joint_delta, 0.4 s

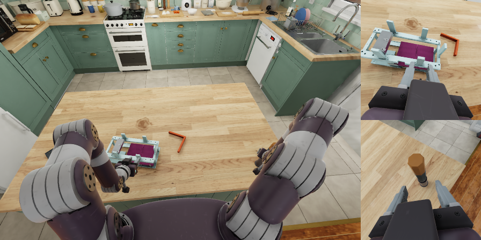R joints 47 46 20 118 -2 -43 0, 361 -502 185, 45 -45 -77, -71 -71 0, 74. L joints 16 27 68 101 -24 -64 -8, 407 205 164, 74 -16 -65, -22 -98 0, 33. Torso joints 822. Base. Camera 18 -8 934, 64 -6 -76, -9 -100 0

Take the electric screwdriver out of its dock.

L501495499505498501500500 B500500500
